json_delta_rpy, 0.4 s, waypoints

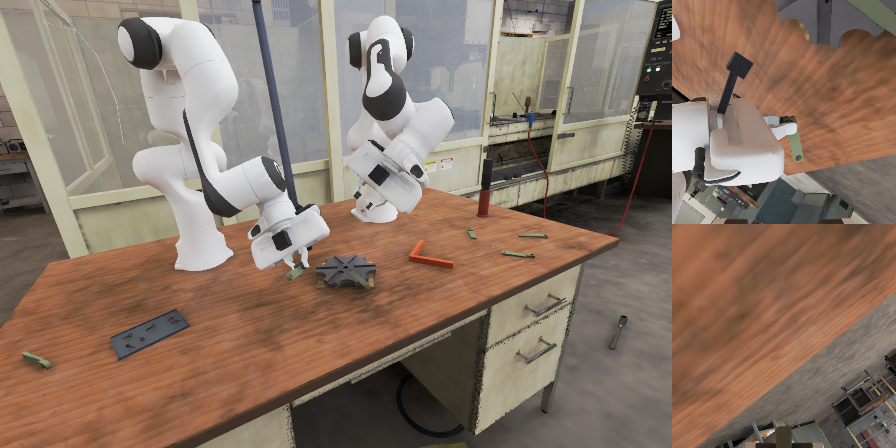R 489 -171 116, 69 6 -72, 44 76 48, 7. L 506 6 250, -19 -70 -69, 78 32 -54, 34. Camera 1143 -393 473, -84 42 -35, 47 88 -6

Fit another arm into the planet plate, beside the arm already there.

{"right": {"position": {"x": -29.0, "y": 109.3, "z": 38.8}, "rotation": {"roll": -4.8, "pitch": -18.5, "yaw": 10.7}, "grip": 0.00}, "left": {"position": {"x": -0.8, "y": -4.0, "z": -3.6}, "rotation": {"roll": 0.1, "pitch": 0.3, "yaw": 0.2}}}
